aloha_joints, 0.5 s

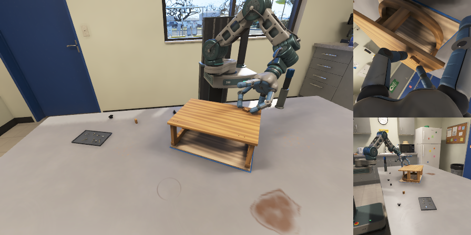R joints 46 -86 39 104 61 31 -24, 595 -106 152, 36 -68 -64, 88 47 0, 38, tips 0 -29 158, 124 0 138, 0 28 158, -124 0 138. Torso joints 564. Base. Camera 1139 -432 448, -86 7 -51, 10 99 -4
[0.801, -1.508, 0.686, 1.819, 1.067, 0.537, -0.417, 0.24, 0.000, -0.029, 0.158, 0.124, 0.000, 0.138, 0.000, 0.028, 0.158, -0.124, 0.000, 0.138, 0.564, 0.000, 0.000, 0.000]

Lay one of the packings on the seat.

[0.797, -1.513, 0.631, 1.818, 1.074, 0.581, -0.419, 0.24, 0.000, -0.029, 0.158, 0.124, 0.000, 0.138, 0.000, 0.029, 0.158, -0.124, 0.000, 0.138, 0.564, 0.000, 0.000, 0.000]
